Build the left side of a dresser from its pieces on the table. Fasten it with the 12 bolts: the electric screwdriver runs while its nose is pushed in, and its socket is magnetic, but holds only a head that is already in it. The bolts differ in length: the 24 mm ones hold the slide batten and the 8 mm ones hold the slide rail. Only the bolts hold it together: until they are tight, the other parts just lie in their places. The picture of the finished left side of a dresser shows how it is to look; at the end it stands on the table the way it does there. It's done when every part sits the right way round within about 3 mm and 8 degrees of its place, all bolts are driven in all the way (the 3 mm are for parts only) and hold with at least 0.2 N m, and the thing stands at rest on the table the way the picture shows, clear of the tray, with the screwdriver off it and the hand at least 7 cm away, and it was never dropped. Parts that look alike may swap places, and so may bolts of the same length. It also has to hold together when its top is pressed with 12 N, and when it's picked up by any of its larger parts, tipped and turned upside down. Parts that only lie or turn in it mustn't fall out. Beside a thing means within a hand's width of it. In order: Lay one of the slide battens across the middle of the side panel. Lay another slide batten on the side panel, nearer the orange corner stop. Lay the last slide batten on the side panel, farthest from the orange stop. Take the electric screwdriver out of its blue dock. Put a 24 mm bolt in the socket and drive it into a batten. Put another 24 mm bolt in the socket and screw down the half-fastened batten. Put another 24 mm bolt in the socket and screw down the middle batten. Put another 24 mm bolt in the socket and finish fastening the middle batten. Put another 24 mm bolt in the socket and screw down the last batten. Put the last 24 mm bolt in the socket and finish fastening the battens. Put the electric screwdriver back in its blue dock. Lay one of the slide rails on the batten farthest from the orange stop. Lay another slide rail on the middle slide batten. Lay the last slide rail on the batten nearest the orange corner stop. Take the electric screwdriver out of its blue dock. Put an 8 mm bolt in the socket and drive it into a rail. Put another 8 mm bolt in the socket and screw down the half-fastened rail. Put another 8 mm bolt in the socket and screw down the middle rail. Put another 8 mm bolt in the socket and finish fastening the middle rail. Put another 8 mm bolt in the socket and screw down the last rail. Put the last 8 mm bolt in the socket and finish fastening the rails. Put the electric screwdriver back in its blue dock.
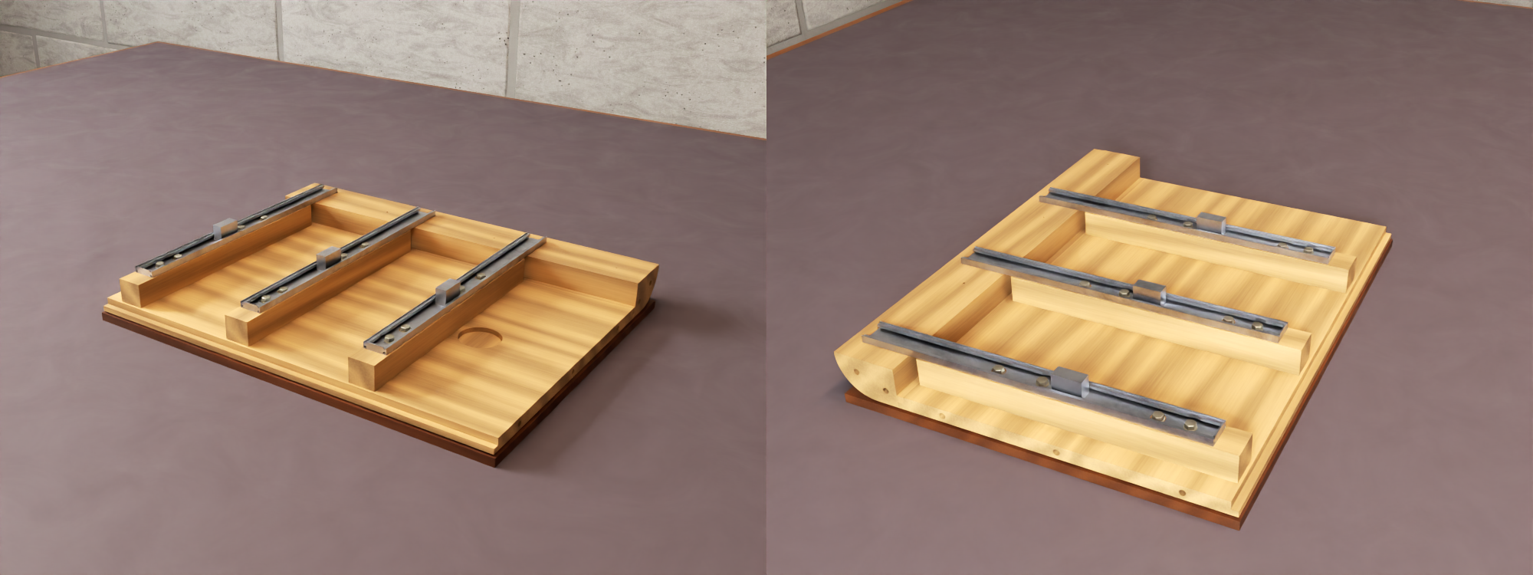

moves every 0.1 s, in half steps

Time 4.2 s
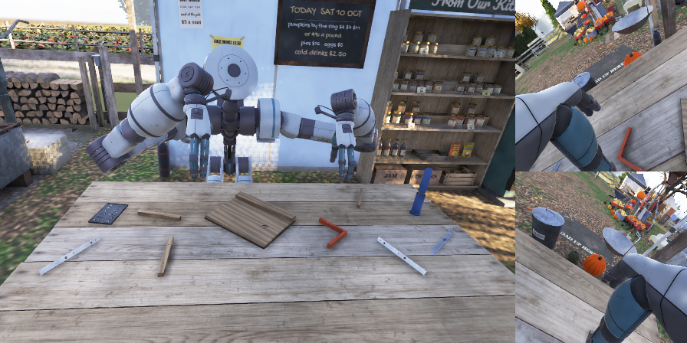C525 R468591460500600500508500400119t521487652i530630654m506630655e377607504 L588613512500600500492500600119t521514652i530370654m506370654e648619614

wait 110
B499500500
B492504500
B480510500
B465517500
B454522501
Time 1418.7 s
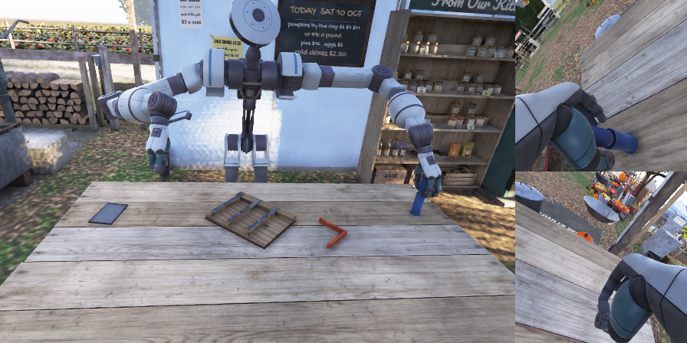C525 R423622503500600500492500400000t524551634i528565635m509555583e341589607 L701653551513598515473488596053t521480653i533406654m509405654e672551672

Lt500497500
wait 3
L500498500
L500488500
L500476500
L498462499
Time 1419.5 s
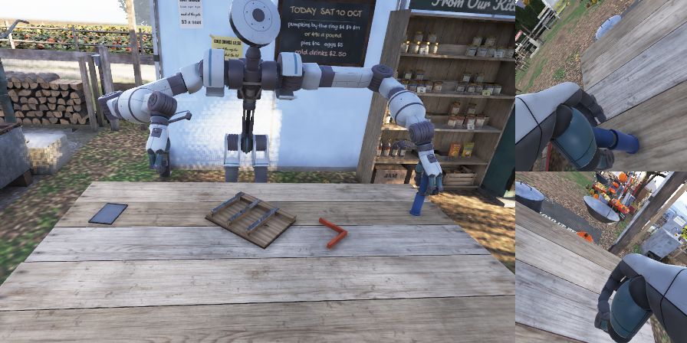C525 R423622503500600500492500400000t524551634i528565635m509555583e341589607 L701650551513598515474489596052t521478653i533406654m509405654e672551672

L497452501
L496432500
L496416500
L499400497
L501396496
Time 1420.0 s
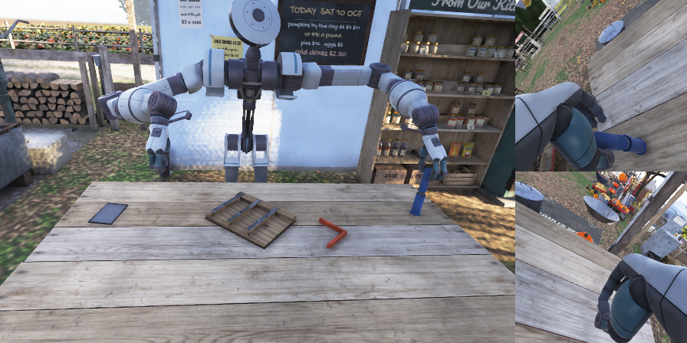C525 R423622503500600500492500400000t524551634i528565635m509555583e341589607 L701632551513598515473489596052t521478653i533406654m509405654e671548678

L501406498
L500426500e498502510
L500448500
L500464500
L501480498
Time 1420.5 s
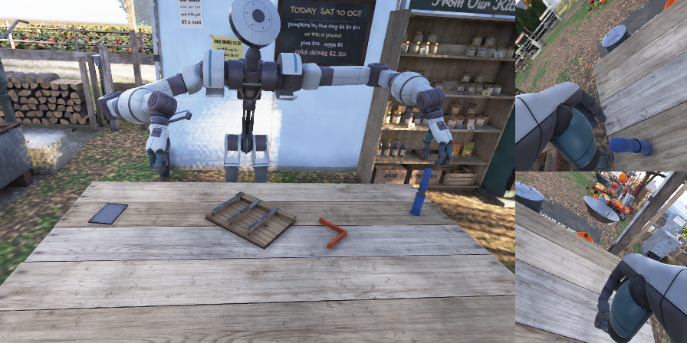C525 R423622503500600500492500400000t524551634i528565635m509555583e341590607 L701614551513598515473489596052t521478653i533406654m509405654e671547680

L500496500
hold
L500500500
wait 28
Rt501503498 Lt500502500i500498500m500499500
Rt500498501i499503502m500500502 L500488500t500505500i500495500m500495500
Rt499483507i497518507m500500503 L497476501t500509500i500491500m500492500
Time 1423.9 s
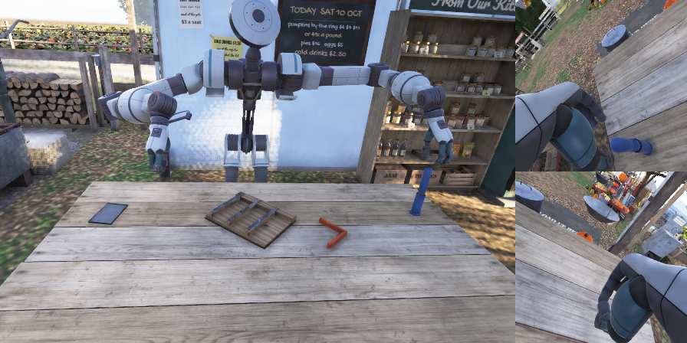C525 R423622503500600500492500400000t524551634i528566636m509555584e341590607 L701612551513598515473489596058t521481653i533403654m509403654e671547680

Rt498474508i496525509m500497506 L484468513t500511500i500489500m500489500
Rt497473508i496528507m500498506 L467470530t500512500i500489500m500489500
Rt497480504i497519503m500500506 L453470544t500511500i500489500m500489500
L444472549e487492553
L445478545
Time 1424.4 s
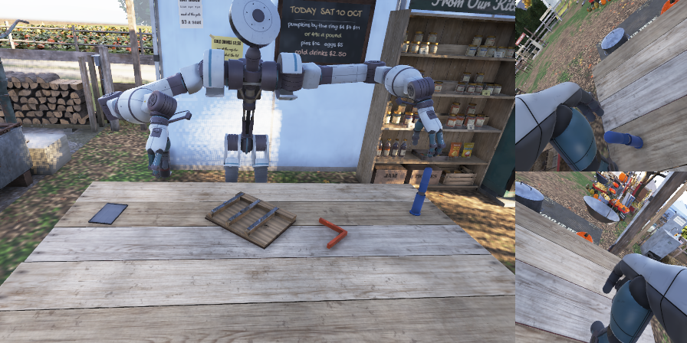C525 R423622503500600500492500400035t520520643i522598644m509554592e341589607 L692605558514598515473489596087t521496653i533388654m509388654e669545689

Rt500498500 L454484535
L466494525
Rt502500500 L476496516
L486498507
hold
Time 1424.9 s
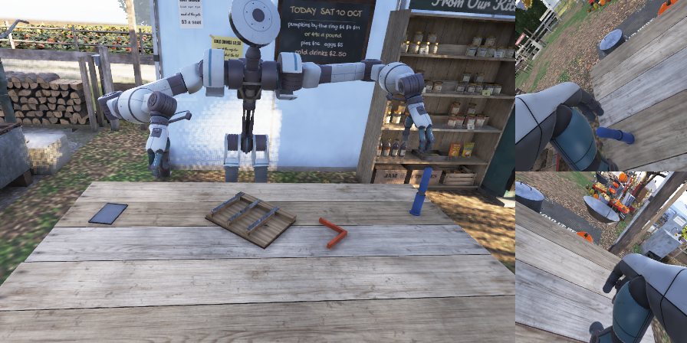C525 R423622503500600500492500400038t522518643i522598644m509554592e341589607 L683603564514598515473489596089t521497653i533387654m509387654e667543696

L500500500
hold
hold
hold
hold
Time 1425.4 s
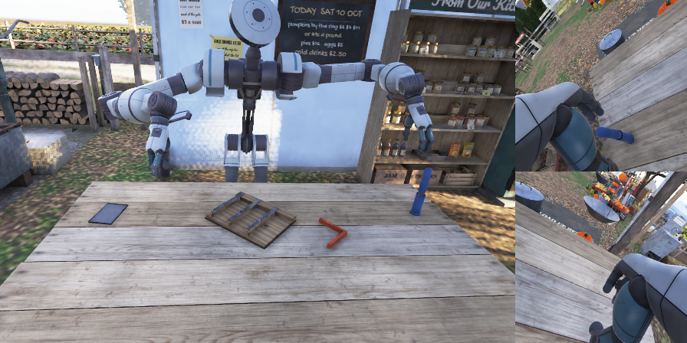C525 R423622503500600500492500400038t522518643i522598644m509554592e341589607 L683603564513598515473489596089t521497653i533387654m509387654e667543695

hold
hold
hold
hold
hold
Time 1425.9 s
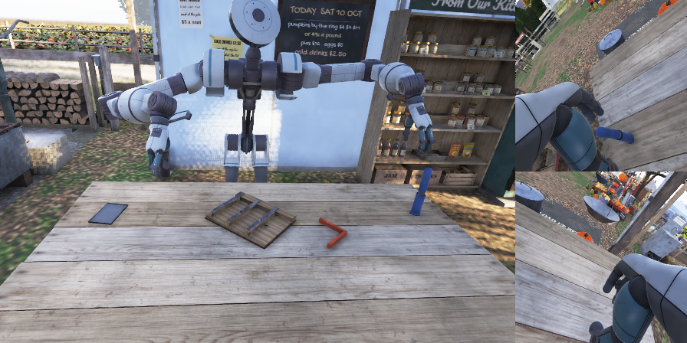C525 R423622503500600500492500400038t522518643i522598644m509554592e341589607 L683603564513598515473488596089t521497653i533387654m509387654e667543695

done
